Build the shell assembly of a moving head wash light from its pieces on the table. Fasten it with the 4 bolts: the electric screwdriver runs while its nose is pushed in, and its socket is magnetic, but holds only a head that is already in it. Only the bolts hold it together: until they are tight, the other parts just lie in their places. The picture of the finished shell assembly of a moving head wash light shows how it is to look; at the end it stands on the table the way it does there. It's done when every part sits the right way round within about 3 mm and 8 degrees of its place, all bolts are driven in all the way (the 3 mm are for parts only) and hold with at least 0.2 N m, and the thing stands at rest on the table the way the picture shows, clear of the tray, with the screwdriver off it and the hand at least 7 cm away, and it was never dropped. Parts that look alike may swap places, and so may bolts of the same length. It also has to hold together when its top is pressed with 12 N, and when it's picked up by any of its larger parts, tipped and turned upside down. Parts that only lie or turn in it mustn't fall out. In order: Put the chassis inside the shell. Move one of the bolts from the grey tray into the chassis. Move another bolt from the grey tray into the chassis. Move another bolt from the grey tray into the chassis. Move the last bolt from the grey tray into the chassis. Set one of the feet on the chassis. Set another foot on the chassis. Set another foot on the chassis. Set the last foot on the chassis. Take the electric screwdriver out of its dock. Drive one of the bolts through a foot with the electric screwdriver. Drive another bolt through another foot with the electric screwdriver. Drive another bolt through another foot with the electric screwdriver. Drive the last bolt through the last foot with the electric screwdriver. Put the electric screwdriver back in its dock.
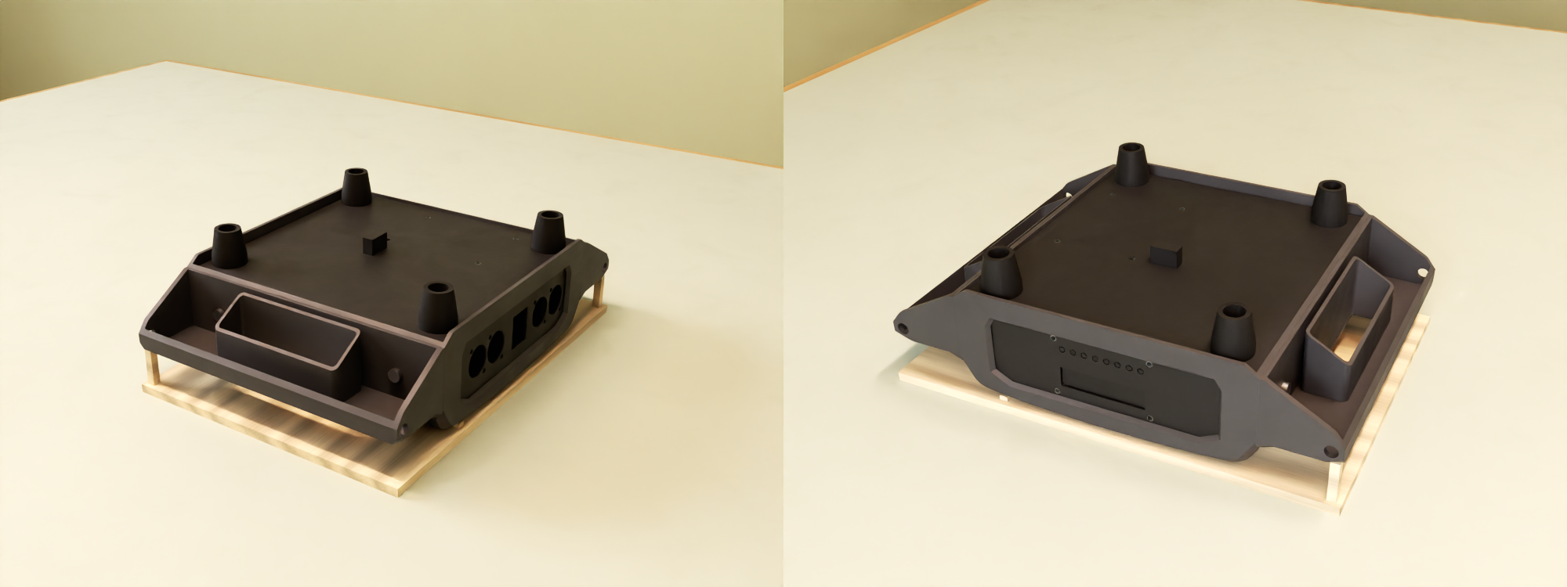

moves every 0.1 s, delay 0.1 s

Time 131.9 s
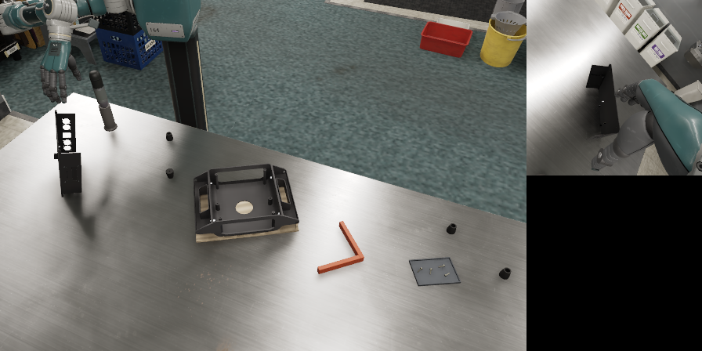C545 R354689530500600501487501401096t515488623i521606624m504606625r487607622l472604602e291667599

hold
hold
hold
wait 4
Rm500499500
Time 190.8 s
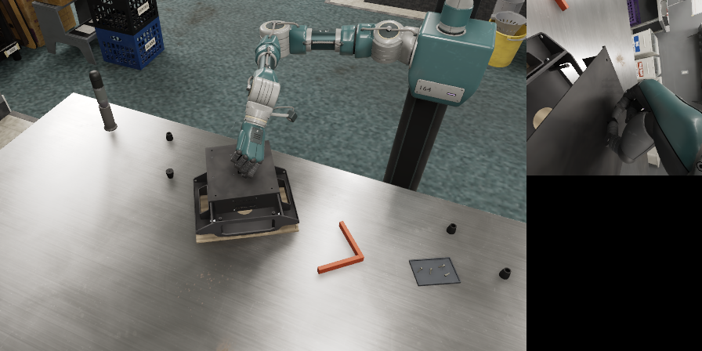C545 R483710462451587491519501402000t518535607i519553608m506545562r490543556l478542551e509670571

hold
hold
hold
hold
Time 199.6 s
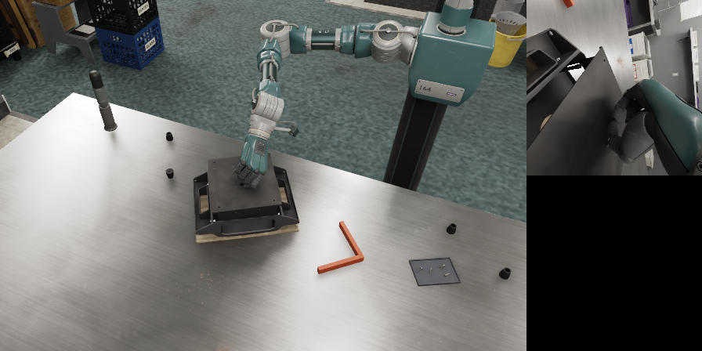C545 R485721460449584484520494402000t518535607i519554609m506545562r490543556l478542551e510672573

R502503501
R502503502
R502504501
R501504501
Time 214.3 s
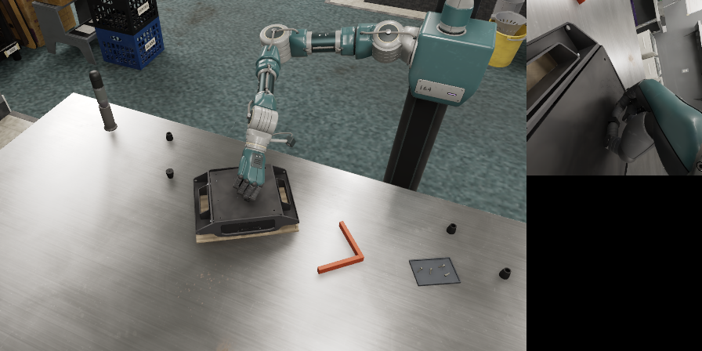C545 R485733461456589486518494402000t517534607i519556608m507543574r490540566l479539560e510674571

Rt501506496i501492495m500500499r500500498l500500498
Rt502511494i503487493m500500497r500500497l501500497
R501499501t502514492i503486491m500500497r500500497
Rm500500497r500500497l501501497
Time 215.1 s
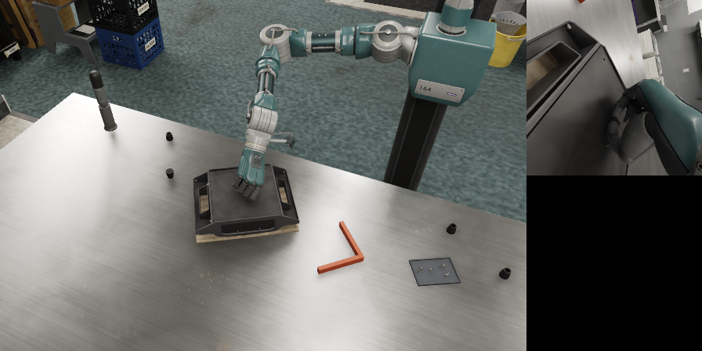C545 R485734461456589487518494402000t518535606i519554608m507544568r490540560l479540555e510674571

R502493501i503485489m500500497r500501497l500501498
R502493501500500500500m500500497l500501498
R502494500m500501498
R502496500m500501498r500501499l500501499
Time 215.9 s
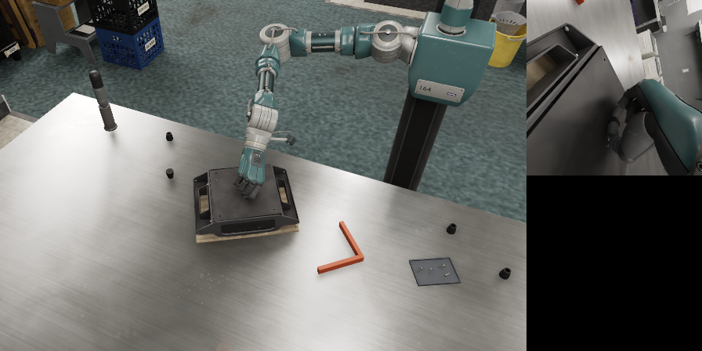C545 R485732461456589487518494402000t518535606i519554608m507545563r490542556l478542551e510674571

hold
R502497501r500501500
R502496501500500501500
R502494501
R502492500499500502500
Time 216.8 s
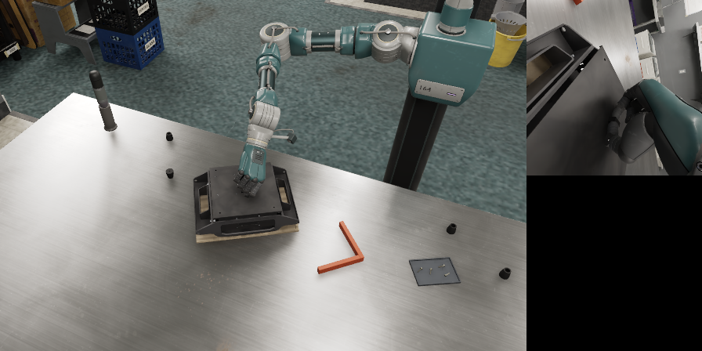C545 R485729461453587486518494402000t518535606i519554608m507545563r490543556l478542551e510673572

hold
hold
hold
hold
hold
hold
Ri504484489
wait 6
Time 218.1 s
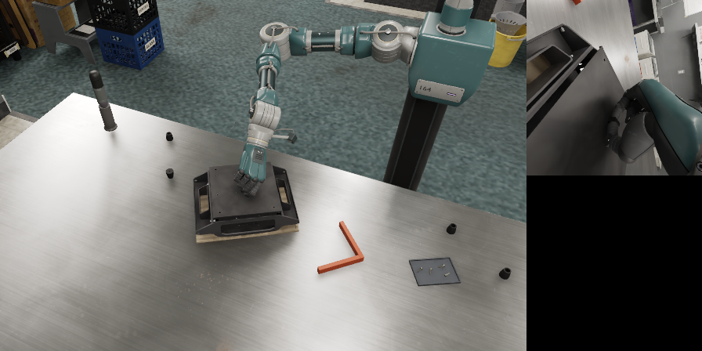C545 R485728461453587486518494402000t518535607i519553609m507545563r490543556l478542551e510673572

hold
hold
Ri504485488
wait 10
Rt501515491
Ri504484488
hold
hold
hold
hold
hold
hold
hold
R502501501
R502505501501500500500
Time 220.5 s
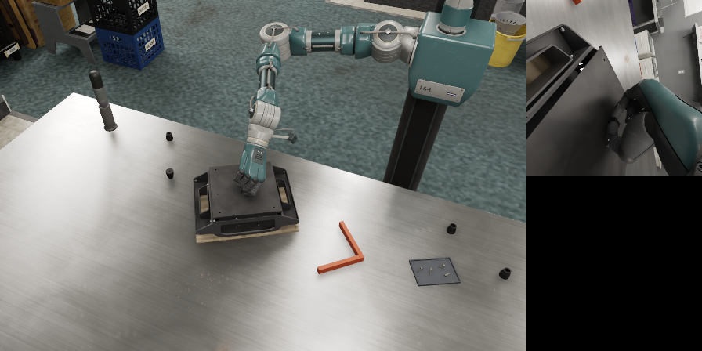C545 R485728461452587486518494402000t518535607i519553609m507545563r490543556l478542551e510673572

R502506501
R502503501
R503501501
R502501501
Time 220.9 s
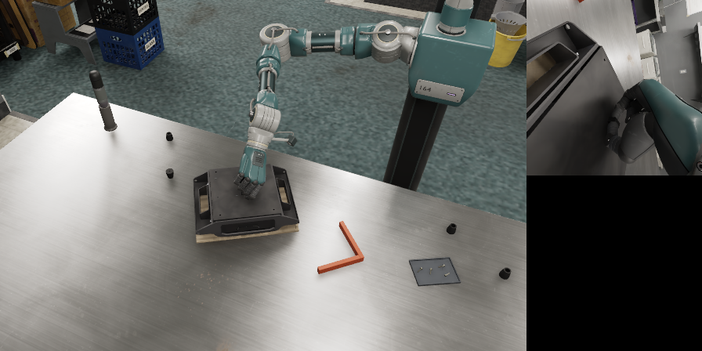C545 R485731461453587486518495402000t518535607i519553609m507545563r490543556l478542551e510674572

R502501500
R503501500
R503500501
R503499501
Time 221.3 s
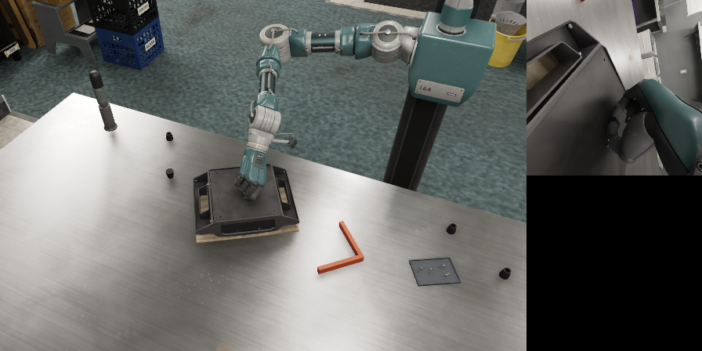C545 R485733461453587486518495402000t518535607i519553609m507545563r490543556l478542551e510674571

R503499501500500499500
R503499501
R502499501
R502499501i504484487
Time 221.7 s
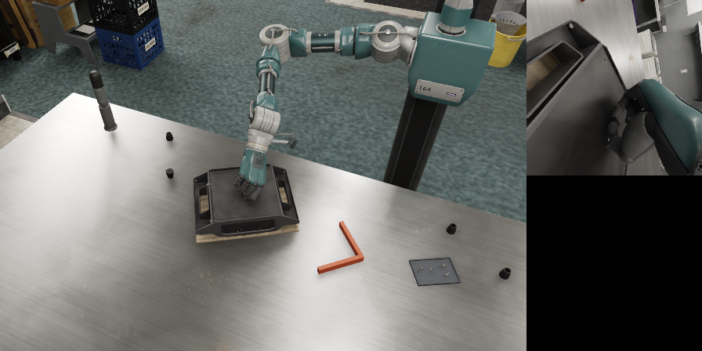C545 R485733461453587486518494402000t518535607i519553609m507545563r490543556l478542551e510675571

R501498500
R500498500
R499498500
hold
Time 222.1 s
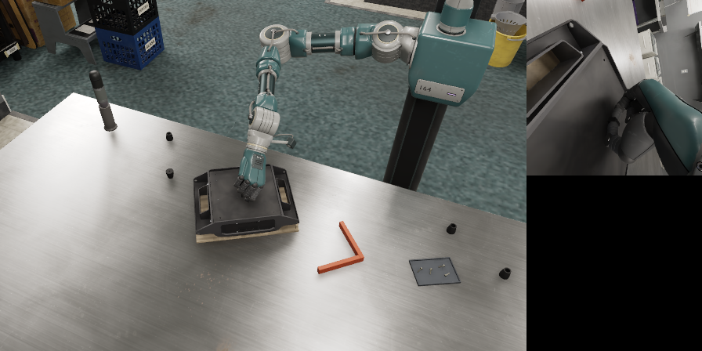C545 R485734461453587486518495402000t518535607i519553609m507545563r490543556l478542551e510675571

hold
hold
R501499501
R503499501
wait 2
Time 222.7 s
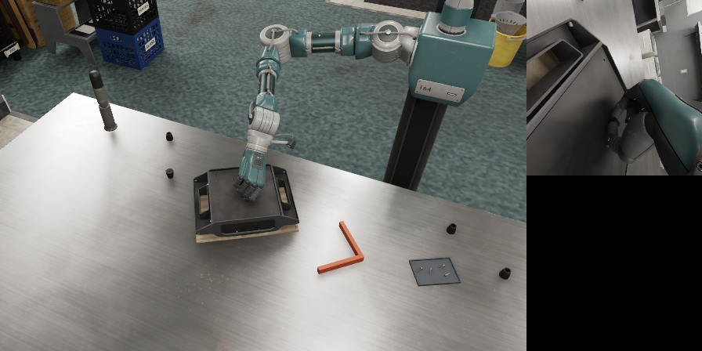C545 R485733461453587486518494402000t517536606i519552608m507545563r490543556l478542551e510675571

R503500501i503486489
hold
hold
Rt501516491i503485489
R500502501t502513493i502488493
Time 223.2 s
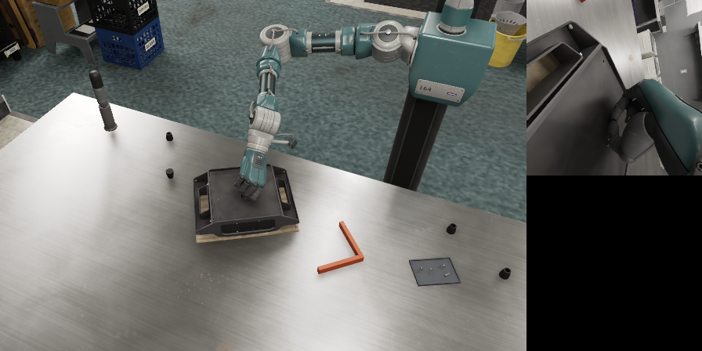C545 R485733461453587486518494402000t517536606i520551607m507545563r490543556l478542551e510675571

R500503501t501505498i501495498
Rt500499500i500501500m500500501
Rt500497501i499506500m500499502r500499502l500499502
Rt500495501i499507500m500499503
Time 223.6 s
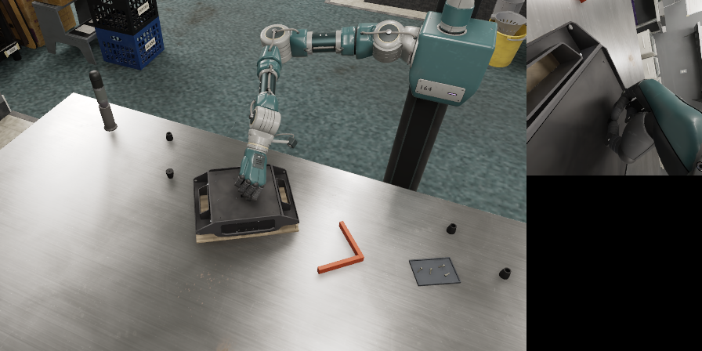C545 R485734461453587486518494402000t517536606i520552607m507545563r490543556l478542551e510675571

Rt500495500i499507500r500499502l500499502
R502499501t500489500i498511500m500500505r500499504l501499504
Rt500489501m500500506r500499505l501499504
Rt500490501i499505501m500500506r500499505l500499505
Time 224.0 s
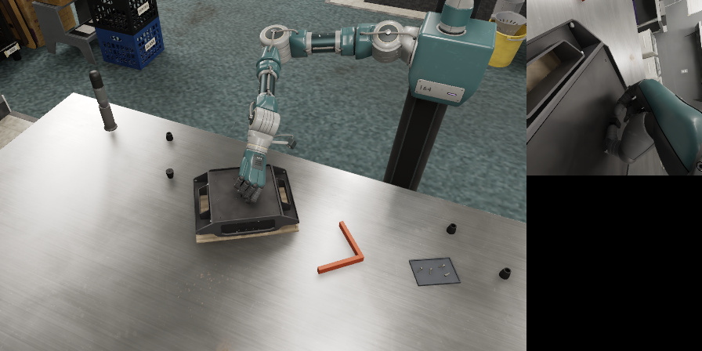C545 R485734461453587486518495402012t517527606i518564607m507544568r490542560l479540555e510675571

Rm499500504r500499504
Rr500499503l500499502
Rt501500500l500500501
Rm500500501
Rt501502499
hold
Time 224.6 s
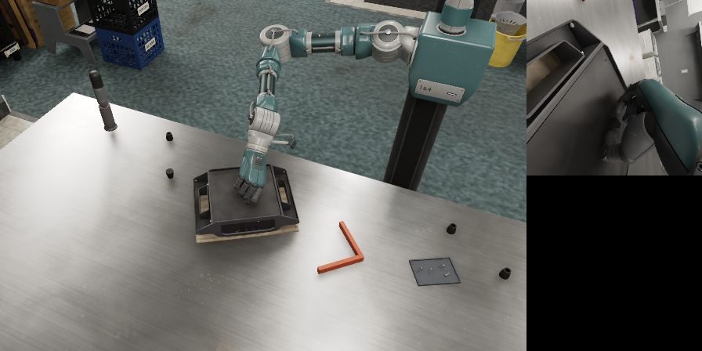C545 R485734461453587487518495402018t517522606i517566608m506544574r490540566l478539559e510675571

Rt501502500
Rt500502500
hold
Rt500501501
hold
Rt500501502
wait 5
Rt501500500
hold
Rt501499500
hold
hold
hold
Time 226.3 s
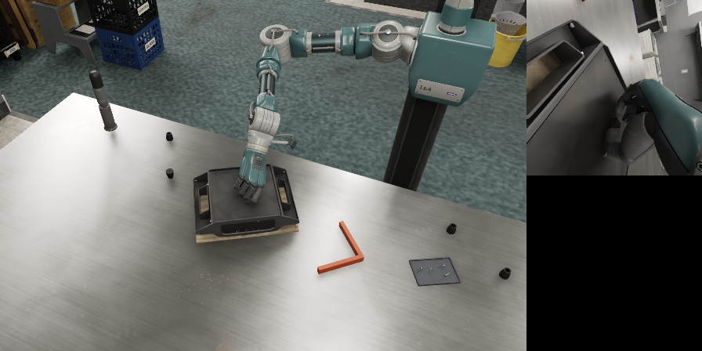C545 R485734461453587487518495402016t517524606i517566608m506544574r490540566l478539559e510675571

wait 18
Rt501499500
hold
hold
hold
hold
hold
hold
hold
R501495500
R501490500t501499501
R502479500t500501501
R505471500500500500500t499502500i500497500
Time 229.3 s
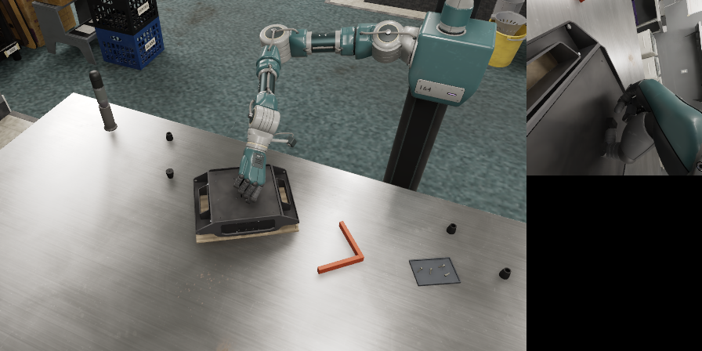C545 R485732461453588487518495402016t518524607i517566608m506544574r490540566l478539559e510675571

R512468496500500499500t500506500i501495500e499491499
R520472492501500498500i500495500
R531482485501500496500t500504500
R540493481501501495500t500503500
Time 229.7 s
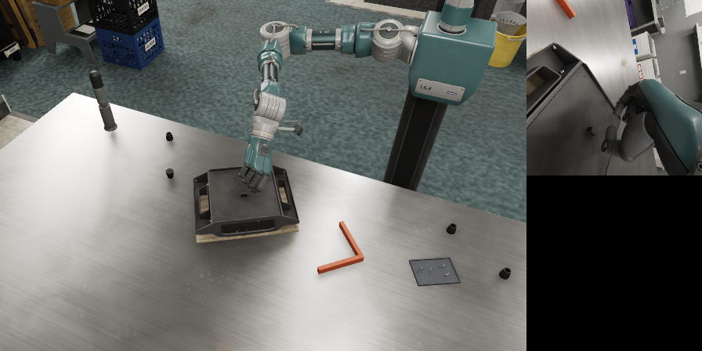C545 R491720459455589487518495402009t518529607i518562608m506544574r490540566l478539559e509672571

R545499478502501494500
R548500477502501494500t500502499i500499499
R550499477501501494500t500501498i501496498
R550498478501500494500t500505497i501493497m500500497r500500497l501500498e500508469
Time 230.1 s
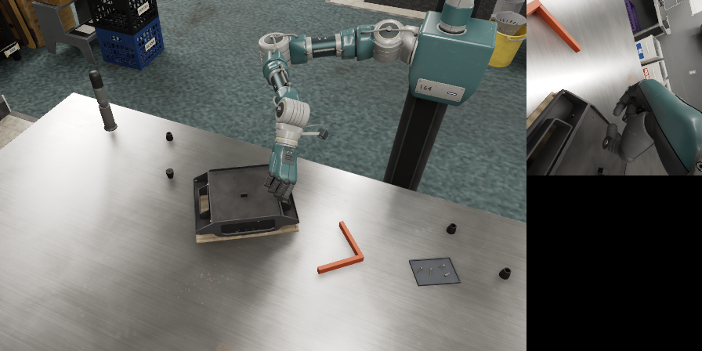C545 R510720450463592490516496401005t518532606i518561608m506544574r490540566l478539559e509676561

R550498479501500494500t501507497i502491496
R550499479502501494500t500500501i499503501m500500501r500500501l500500501
R550499479502501494500r500500502
R548498478501500494500r500500502
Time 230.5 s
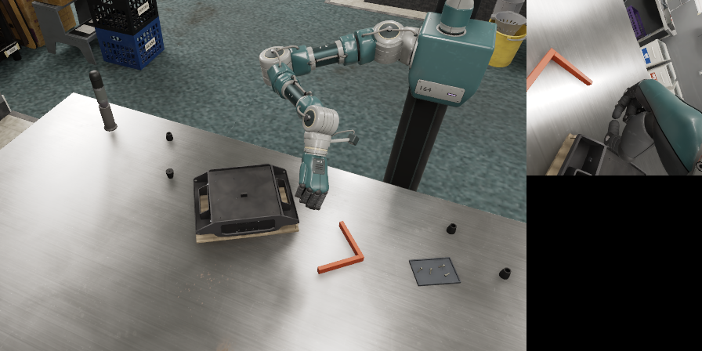C545 R531719441471595492515497401000t518536605i519557606m506543573r490540565l479539559e509680547

R547499478501500494500
R547500478501501494500
R547501479501501494500e513506463
R547501480501501494500
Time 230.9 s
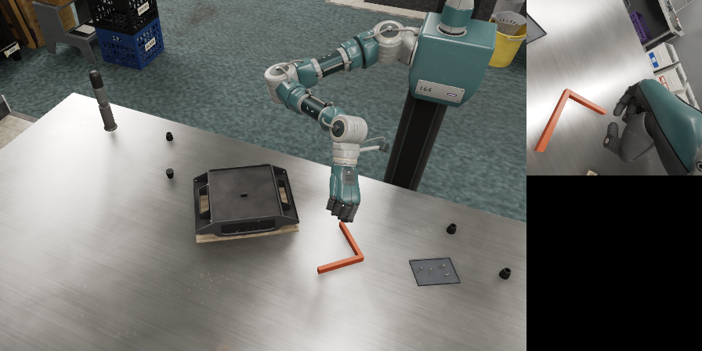C545 R551719432480598495514497401004t517534606i518561607m506544574r490540566l479539560e514684531

R548499480502501494500
R550497479502500494500
R550496478501500495500
R548497478501501495500
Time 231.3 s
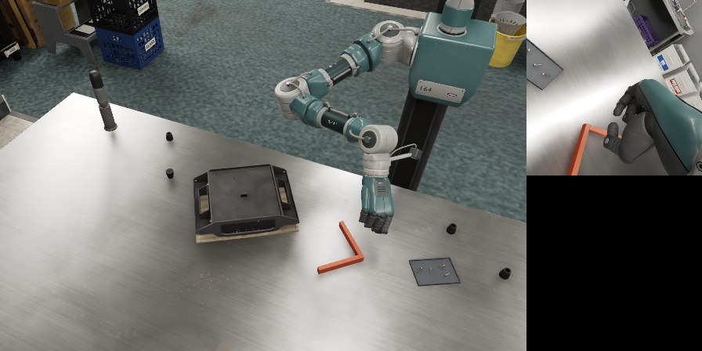C545 R571719423488599498513499401004t517534606i518561607m506544574r490540566l479539560e522687515

R548498478501501494500e526502466
R547499478501500494500
R542505480501500495500
R535514484500501495500
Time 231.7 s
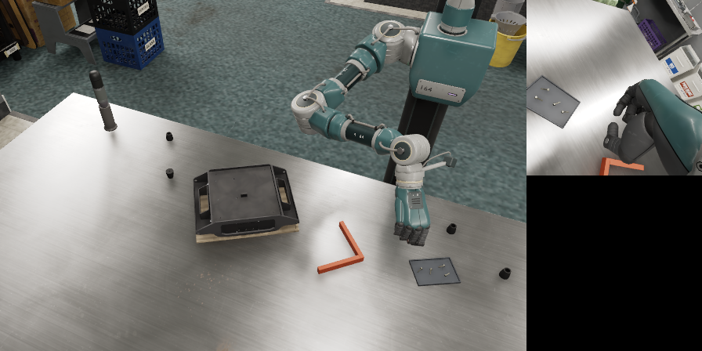C545 R591719414496600500513500401004t517533606i518561607m506544574r490540566l479539560e533688500

R524522489500501497500
R515525494500500498500
R507521497
R504516500
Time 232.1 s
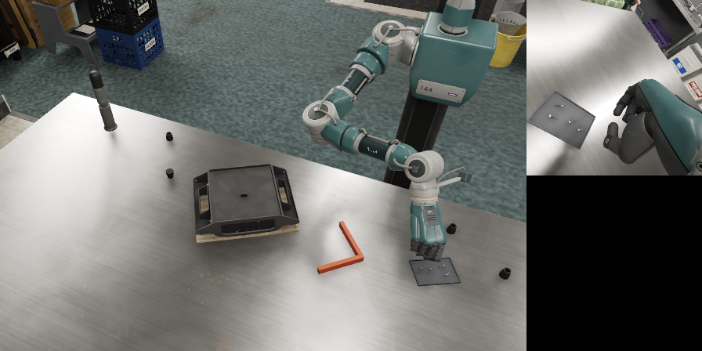C545 R600728410500600501512501401004t517533606i518561607m506544574r490540566l479539560e541692495

R502508501
R501503501
hold
hold
hold
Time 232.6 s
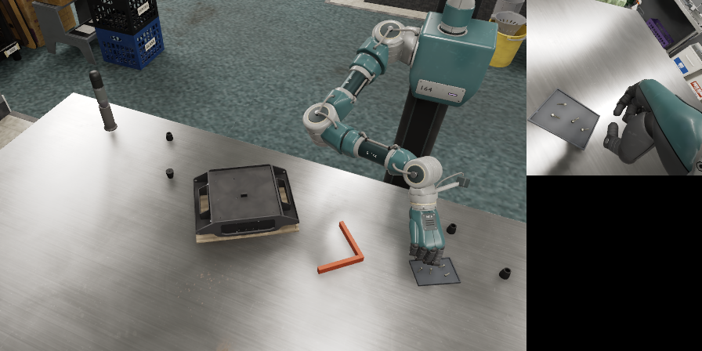C545 R600731410501600500512500401004t517533606i518561607m506544574r490540566l479539560e541695496

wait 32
R501502500500498500500
R501505500500495500500
R501508500500491500500
R501509500500488500500e496499503
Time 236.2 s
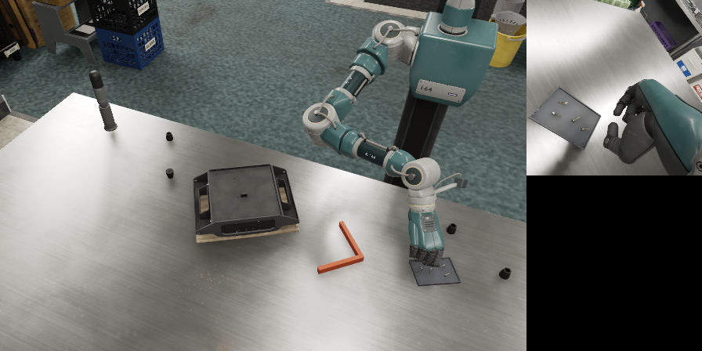C545 R600732410501600500517500401004t517533606i518561607m506544574r490540566l479539560e541695496

R501512500499486500500
R501513499499484500500
R501515500500483500500
R501514500500483500500
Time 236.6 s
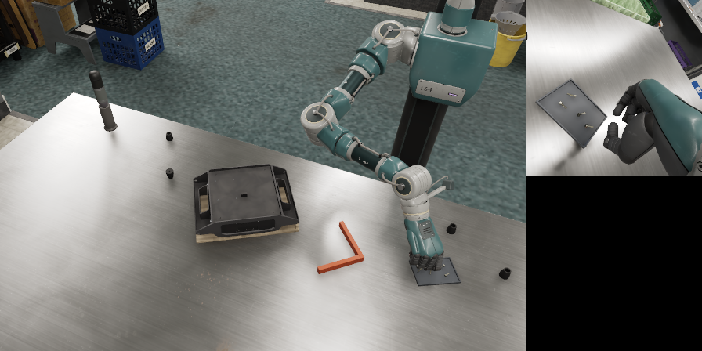C545 R600738409501600500537500407004t517533606i518561607m506544574r490540566l479539560e540696497

R502514500500483500500
R503513500500484500500
R503511501500486500500
R502509502500489500500
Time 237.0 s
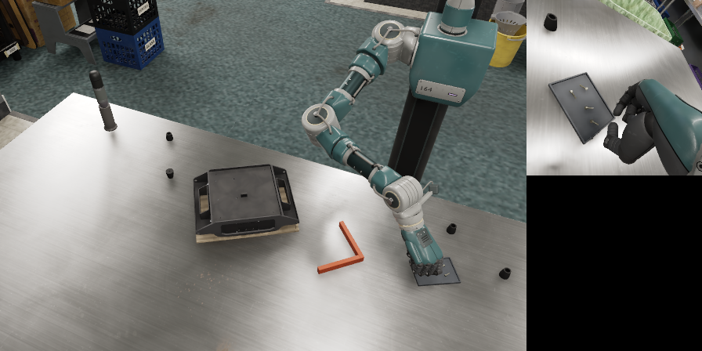C545 R600743409500600501558500419004t517533606i518561607m506544574r490540566l479539560e541697497

R502507501499493500500
R502504501500496500500
hold
R501499500500500500500
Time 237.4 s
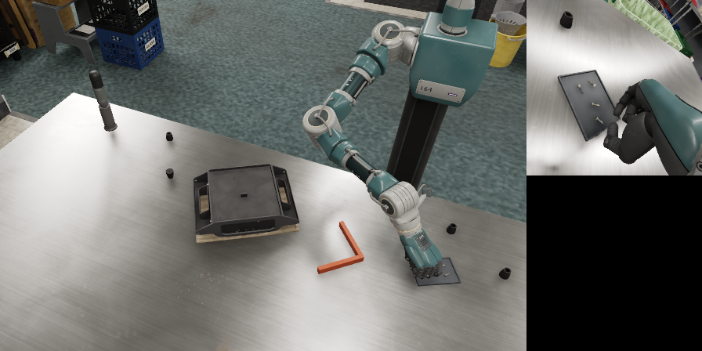C545 R601746410501600501566500424004t517533606i518561607m506544574r490540566l479539560e542698497

hold
hold
R501500501
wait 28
R502501501
R504504503500499500500
R506508505500498501500
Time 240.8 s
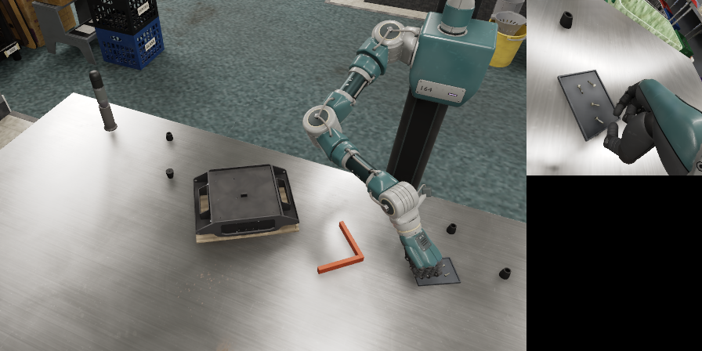C545 R601746410501600500565500424004t517533606i518561607m506544574r490540566l479539560e542698497

R506512505500498501500
R506514504500498500500
R504513503
R502509501
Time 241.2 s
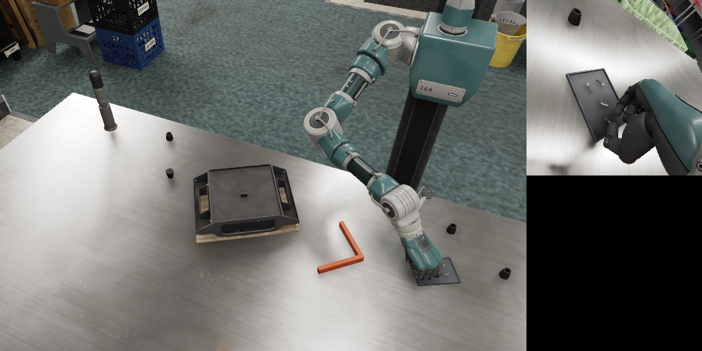C545 R603751411500600500567500426004t517533606i518561607m506544574r490540566l479539560e543701498

hold
R501502500
Rt500500501i500499500
Rt500504501i501495501
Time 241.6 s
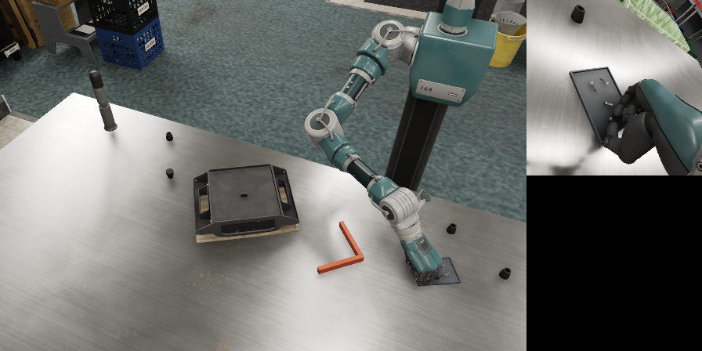C545 R603753411500600500568500426003t518534606i518561607m506544574r490540566l479539560e543702498

hold
Ri501495500
Ri500495500
Rt500501500i500495500
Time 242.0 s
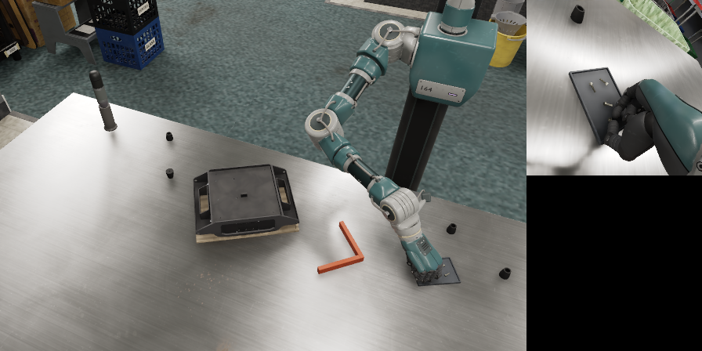C545 R603753411500600500568500426000t518537606i519556608m506544574r490540566l479539560e543702498

Rt500502500
Rt499504500
Rt500500499i500499499
Rt501502498i501497498m500500498r500500498l500500498
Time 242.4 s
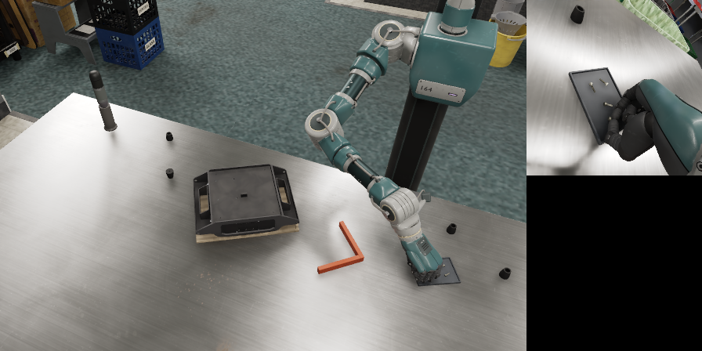C545 R603753411501600500568500426000t518539607i519552608m506543574r490540566l479539560e543702498

Ri501496497m500500497r500500497
Rt500503498m500500497r500500497l501500497
Rm500500497r500500497
Rm500500497r500500497l501501498
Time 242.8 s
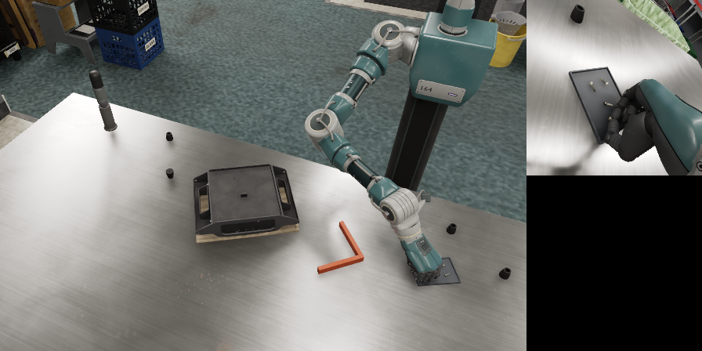C545 R603753411501600500568500426000t518538606i519552607m506544571r490540563l479539557e543702498

Ri500497499m500500497r500500497l500500498
Rm500500497r500501497l500500498
Rm500500497l500500498
Rm500500497l500501498
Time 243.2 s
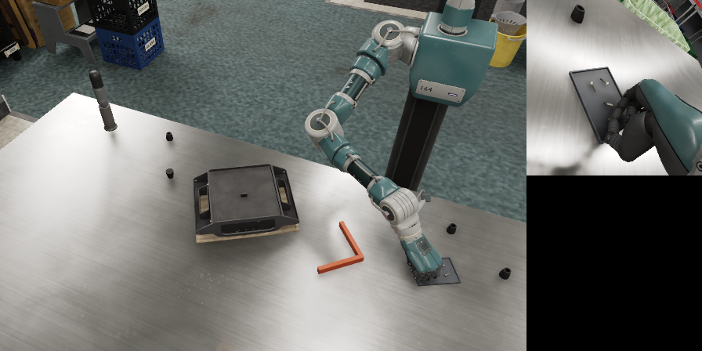C545 R603753411501600500568500426000t518538606i519552607m506544567r490540560l479540554e543702498

Rm500501498r500501499
Rl500501499
Rr500501499
hold
R500499501
R500495501
